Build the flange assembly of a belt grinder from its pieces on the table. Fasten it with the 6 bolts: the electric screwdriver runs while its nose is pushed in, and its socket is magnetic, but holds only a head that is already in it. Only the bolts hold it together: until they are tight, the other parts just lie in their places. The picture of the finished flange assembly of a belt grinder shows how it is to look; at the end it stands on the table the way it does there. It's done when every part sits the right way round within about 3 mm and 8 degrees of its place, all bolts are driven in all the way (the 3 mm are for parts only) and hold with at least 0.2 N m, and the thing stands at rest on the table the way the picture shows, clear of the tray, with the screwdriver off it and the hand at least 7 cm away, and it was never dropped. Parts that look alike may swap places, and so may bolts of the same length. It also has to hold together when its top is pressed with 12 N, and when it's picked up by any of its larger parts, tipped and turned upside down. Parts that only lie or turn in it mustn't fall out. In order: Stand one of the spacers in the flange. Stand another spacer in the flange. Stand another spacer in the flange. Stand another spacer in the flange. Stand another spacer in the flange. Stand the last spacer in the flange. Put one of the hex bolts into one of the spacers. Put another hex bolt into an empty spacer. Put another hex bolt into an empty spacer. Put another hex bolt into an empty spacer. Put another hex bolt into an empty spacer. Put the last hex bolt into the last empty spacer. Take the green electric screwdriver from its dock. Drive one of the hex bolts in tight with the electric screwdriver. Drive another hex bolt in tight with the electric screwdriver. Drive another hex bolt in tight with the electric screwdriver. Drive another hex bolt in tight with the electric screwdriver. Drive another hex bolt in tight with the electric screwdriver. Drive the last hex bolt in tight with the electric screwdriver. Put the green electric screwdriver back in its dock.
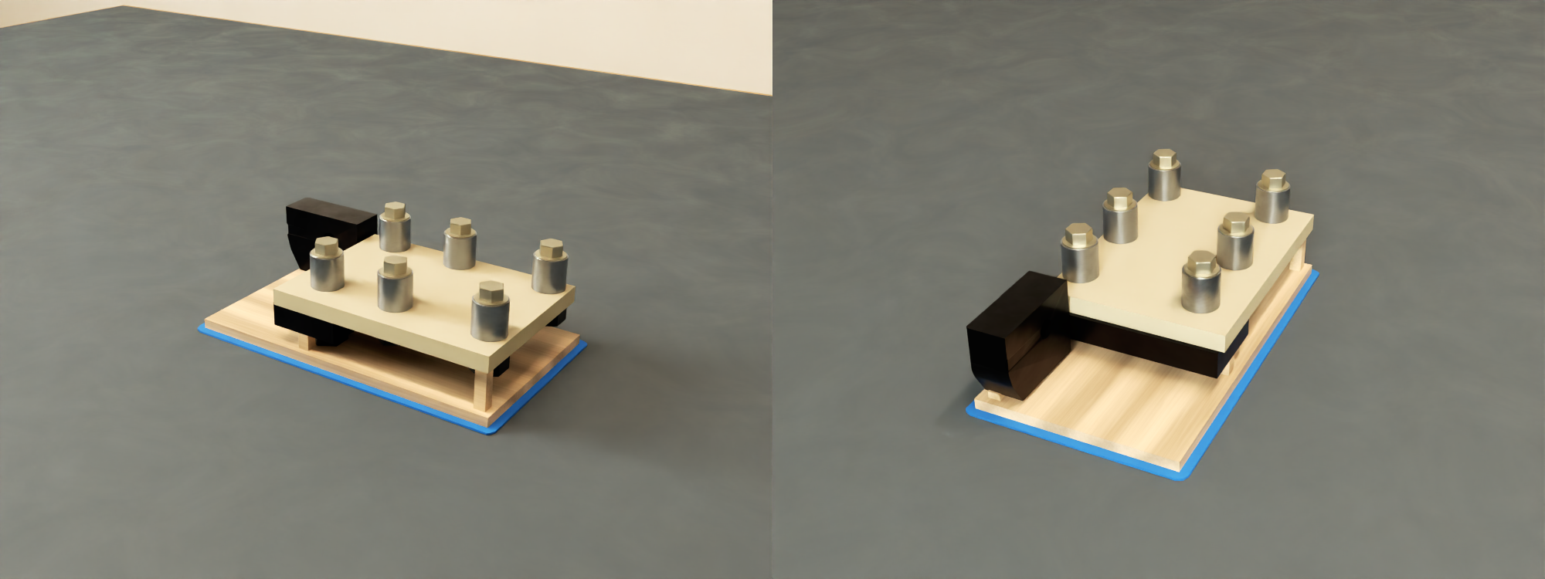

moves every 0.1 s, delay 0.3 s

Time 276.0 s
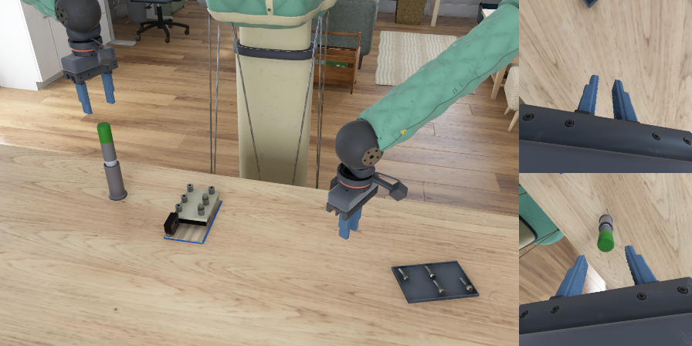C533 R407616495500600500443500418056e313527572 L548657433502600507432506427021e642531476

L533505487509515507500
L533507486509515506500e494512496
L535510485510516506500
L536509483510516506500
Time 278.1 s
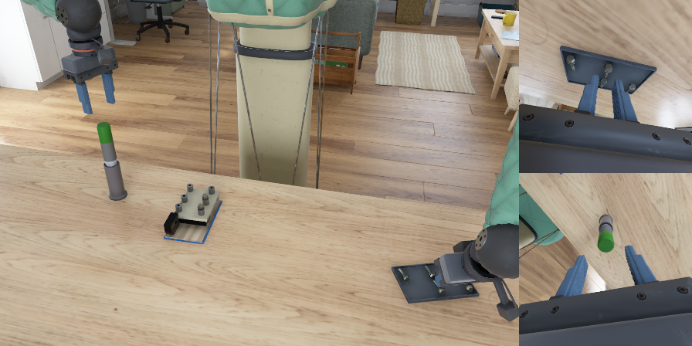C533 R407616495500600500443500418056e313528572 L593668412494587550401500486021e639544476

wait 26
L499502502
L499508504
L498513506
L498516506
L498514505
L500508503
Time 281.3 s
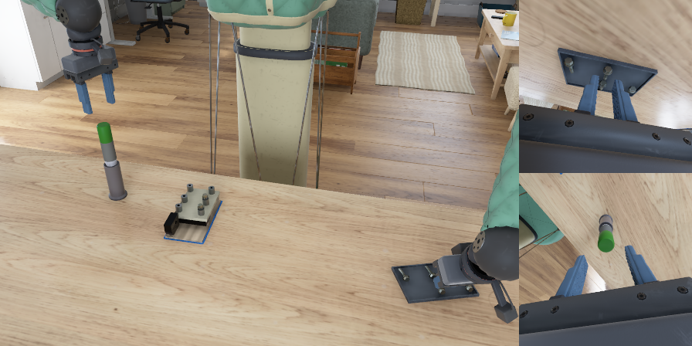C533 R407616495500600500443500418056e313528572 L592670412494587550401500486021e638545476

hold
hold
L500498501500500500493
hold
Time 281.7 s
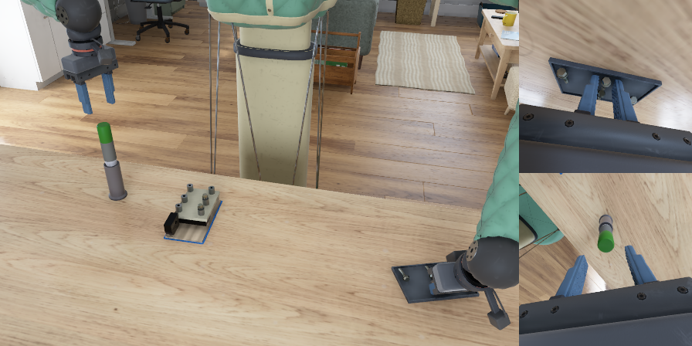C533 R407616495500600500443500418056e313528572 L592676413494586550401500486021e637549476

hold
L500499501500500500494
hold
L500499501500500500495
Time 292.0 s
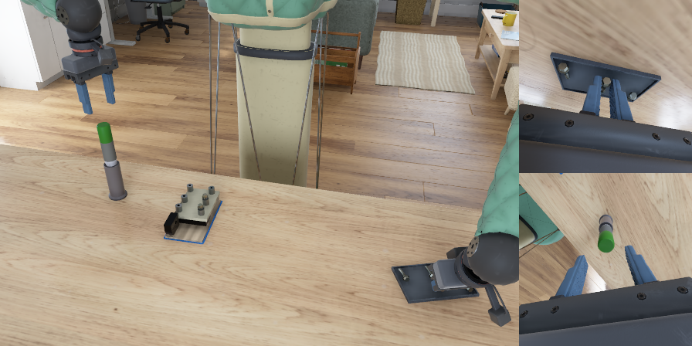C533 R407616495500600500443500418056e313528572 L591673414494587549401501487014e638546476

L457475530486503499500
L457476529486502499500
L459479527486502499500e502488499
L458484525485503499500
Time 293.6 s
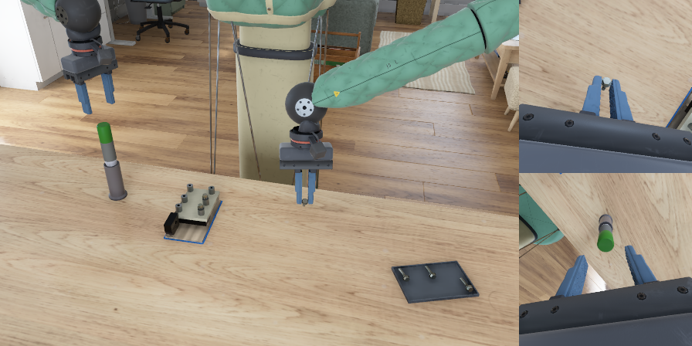C533 R407616495500600500443500418056e313527572 L523653457501596471400502502014e632539470

L454497527483503501500
L454500527484503501500
L454502527484503501500e434531491
L456503527484504502500
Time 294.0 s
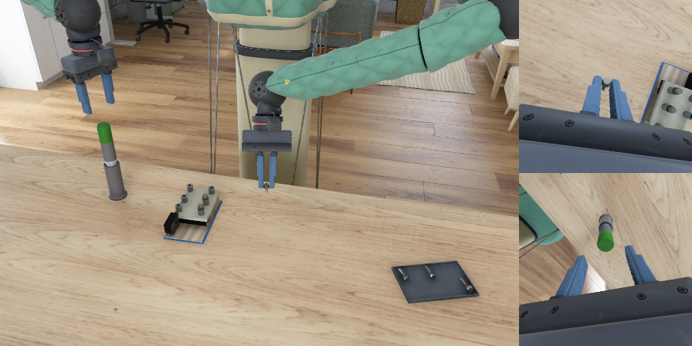C533 R407616496500600500443500418056e313528572 L502652468499586449400502506014e611550461

L460503526485504502500
L467502522488503502500
L476501516492501501500
L487501509495501501500
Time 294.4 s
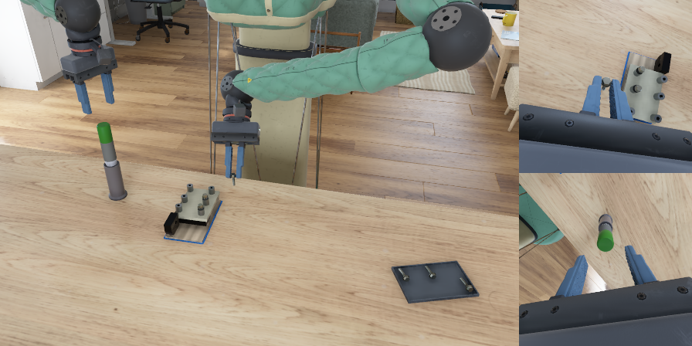C533 R407616495500600500443500418056e313528572 L483653479495573432401502510014e586563458

L495500505
hold
hold
hold
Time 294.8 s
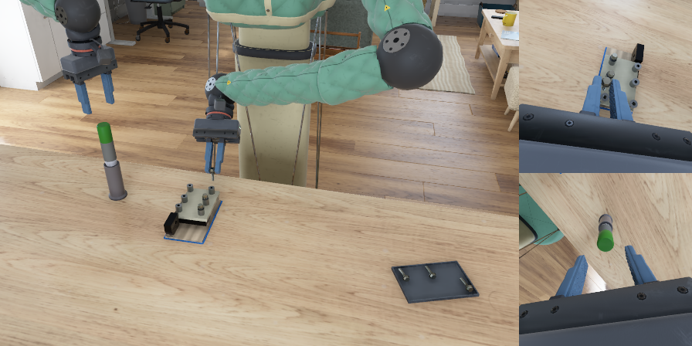C533 R407616496500600500443500418056e313528571 L471654486492563423401502513014e570571459

hold
L500499501
hold
hold
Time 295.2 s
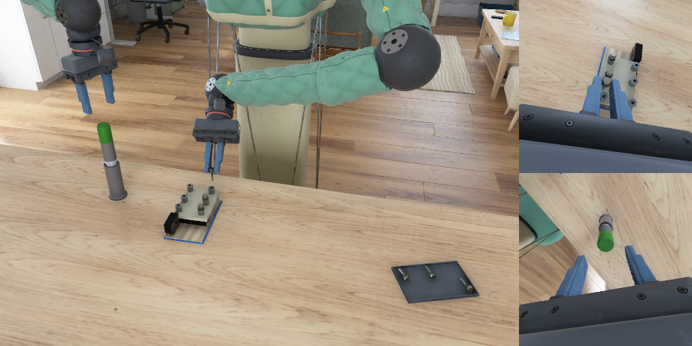C533 R407616495500600500443500418056e313528572 L471654486491563422401502513014e570571459

hold
hold
hold
hold
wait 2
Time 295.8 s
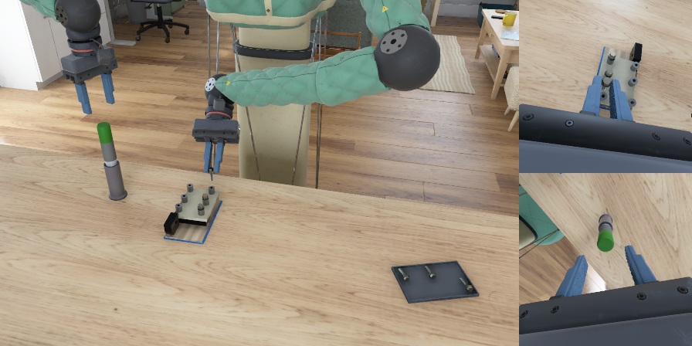C533 R407616496500600500443500418056e313528572 L471654486491563422401502513014e569571459

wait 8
L501501501
L500504502
L499508504e492504501
L498510505
L499510504
L500508502
L501505501
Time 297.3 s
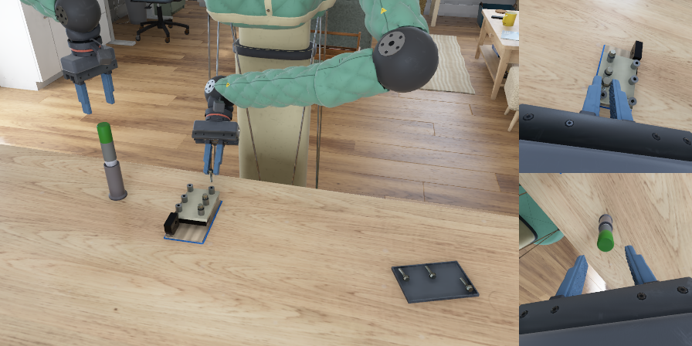C533 R407616496500600500443500418056e313528572 L470656487491562422401502513014e568573459

L501502501
hold
L501500502
L500500501
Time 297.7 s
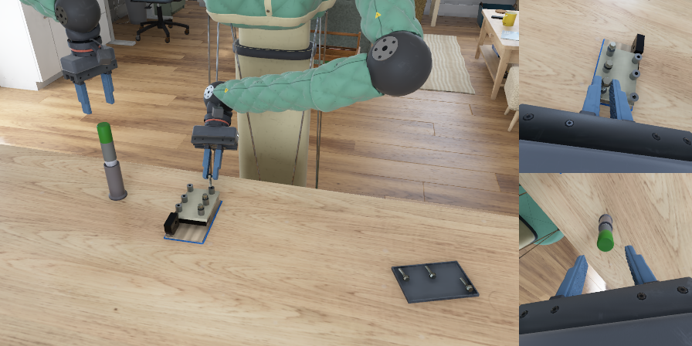C533 R407616496500600500443500418056e313528572 L470660487491562422401502513014e567575460

L499500500
L500499499
L501499499
L503499499
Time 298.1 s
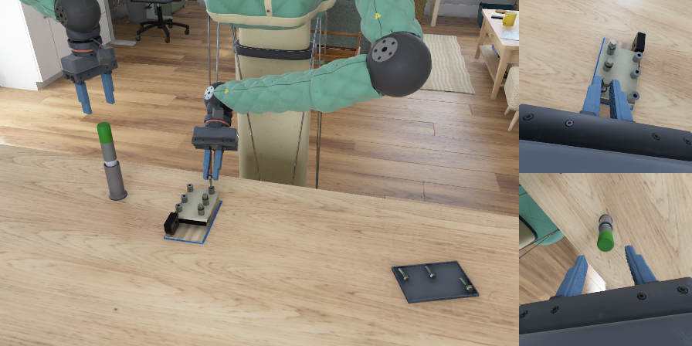C533 R407616496500600500443500418056e313528572 L470661488491563422401502513014e567575460

L503499500
L503499502
L502500503
hold
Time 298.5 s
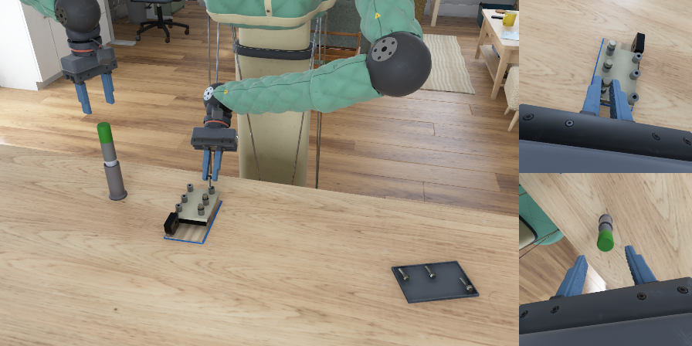C533 R407616496500600500443500418056e313528572 L470661487491563422401502513014e567575460

L500499501
L499499500
L500500500
hold
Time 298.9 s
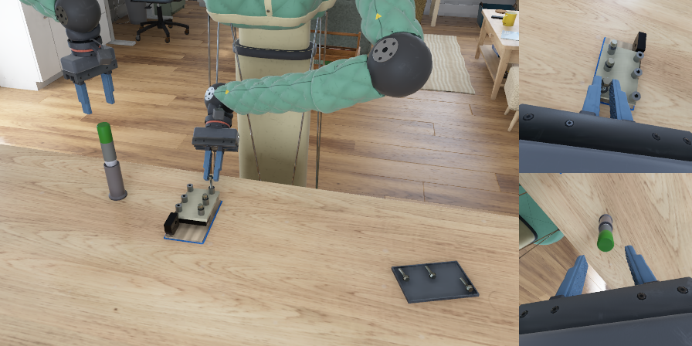C533 R407616496500600500443500418056e313528572 L470661488491563422401502513014e567575460

hold
hold
hold
L501499501
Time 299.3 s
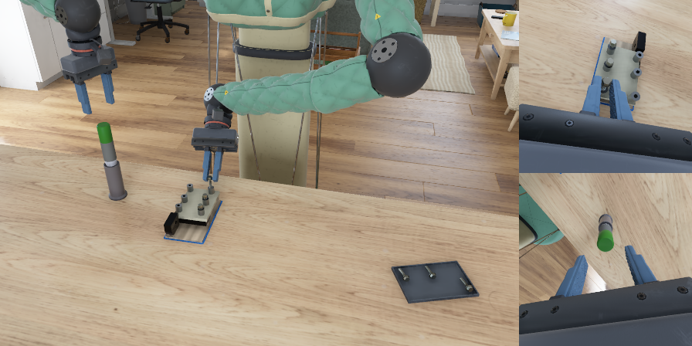C533 R407616496500600500443500418056e313528572 L470662487491563422401502513014e567576460

hold
hold
L501499501
L501502501
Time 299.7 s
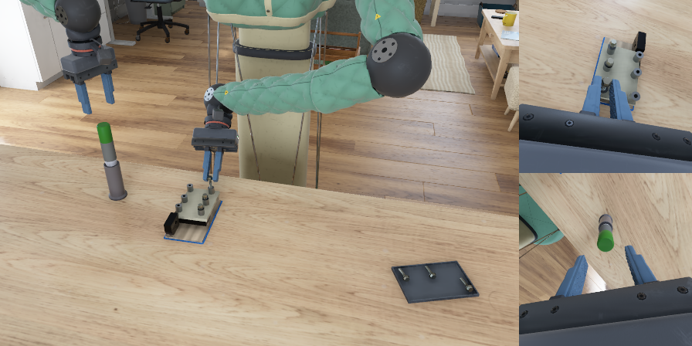C533 R407616496500600500443500418056e313528572 L470662487491563422401502513014e567576460

L502504501
L502505500
L502505500
L502505500
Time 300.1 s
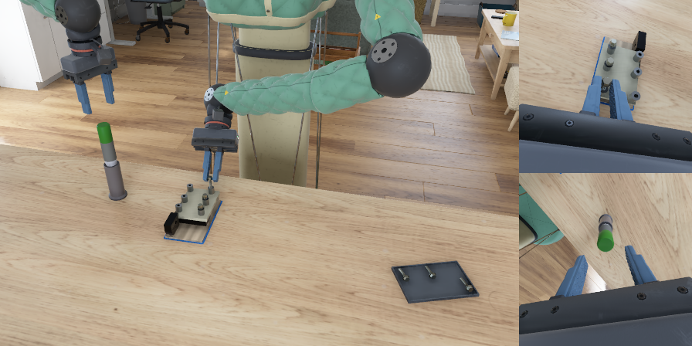C533 R407616496500600500443500418056e313528572 L470662487491563422401502513014e567576460

L502504500
L501502500
hold
hold
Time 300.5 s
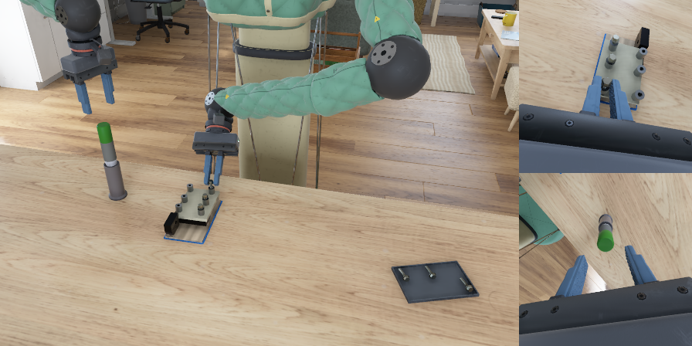C533 R407616496500600500443500418056e313528572 L470665487491563422401502513014e567577461

hold
hold
hold
hold
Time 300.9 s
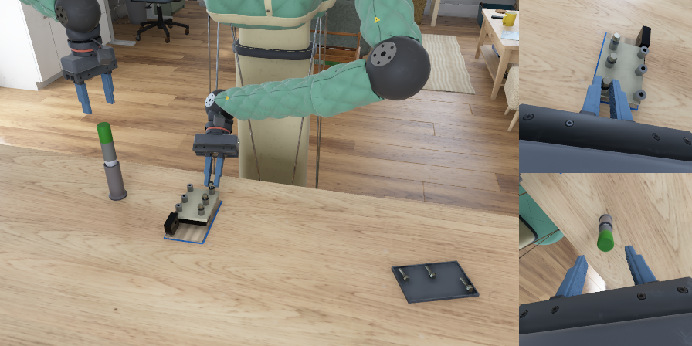C533 R407616496500600500443500418056e313528572 L470666487491562422401502513014e567577461

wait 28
L501499501500500500514
L501499501500500500508
hold
hold
L501498501
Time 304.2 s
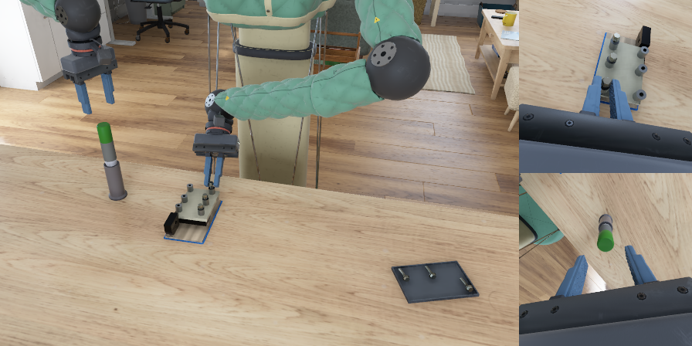C533 R407616496500600500443500418056e313528572 L470666487491563422401502513014e567577461

L501495503
L503490503
L507486503501499500500
L514484499504499500500
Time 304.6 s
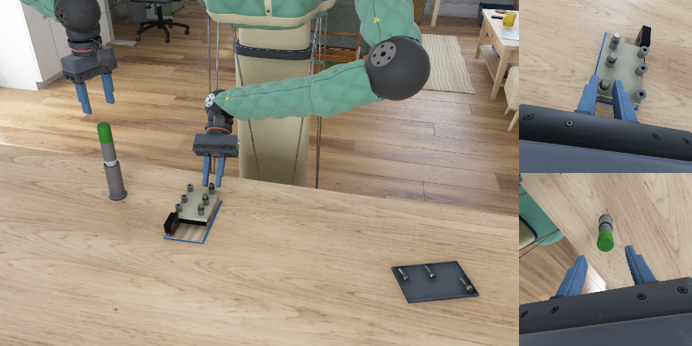C533 R407616496500600500443500418056e313528572 L470666487491563423401502513022e567577461

L524485493508498499500
L534487486511498499500e544472493
L543490480514497499500
L547492475515497499500
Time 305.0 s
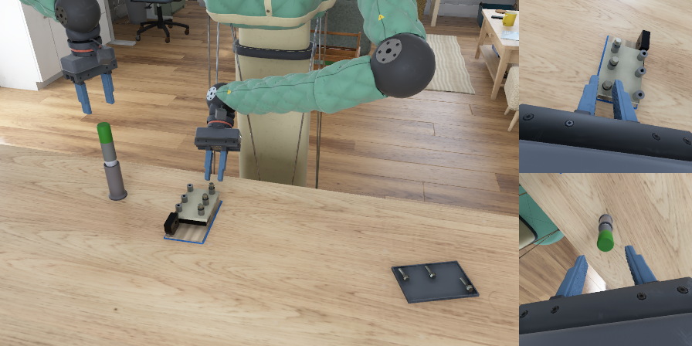C533 R407616496500600500443500418056e313528572 L473661488492564424401502512022e570575460

L548495474516497499500
L547496473516497498500
L547498474516497499500e555464509
L547499474516497499500
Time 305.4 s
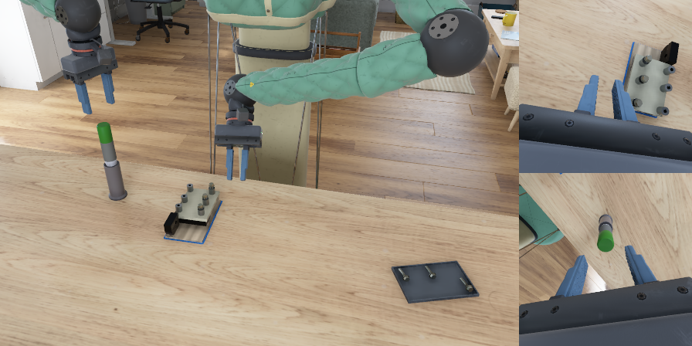C533 R407616495500600500443500418056e313528572 L489657480495577437400501509022e593563459

L547499472517497499500
L547498471517497499500
L550499471516497500500
L550500475516497500500
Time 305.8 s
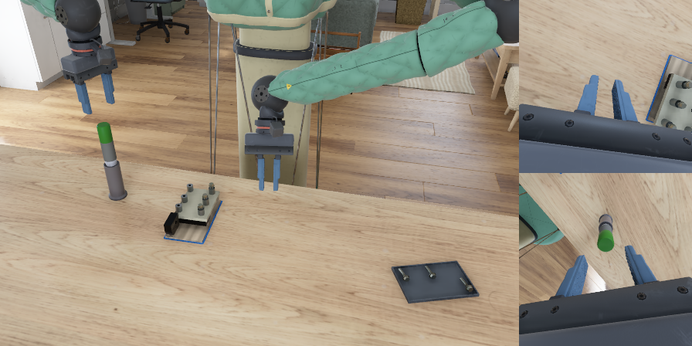C533 R407616496500600500443500418056e313528572 L508656469499590456400501505022e617549463

L549501475516497500500
L548501474516497500500e522481513
L548502475516497500500
L547501475516497500500
